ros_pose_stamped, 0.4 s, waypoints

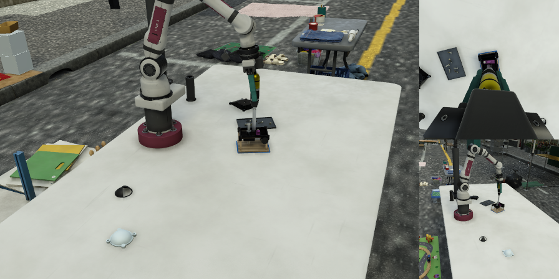R 360 68 960, 15 2 -99, 17 -98 0, 31. Camera 815 -1242 1535, -39 79 -47, 91 42 -4
pose: {position: {x: 0.3596, y: 0.0684, z: 0.9605}, orientation: {x: -0.993, y: -0.087, z: -0.077, w: 0.005}}
gripper: {position: 0.0306}

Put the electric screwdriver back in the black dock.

pose: {position: {x: 0.3602, y: 0.0688, z: 0.9840}, orientation: {x: -0.993, y: -0.086, z: -0.077, w: 0.008}}
gripper: {position: 0.0000}
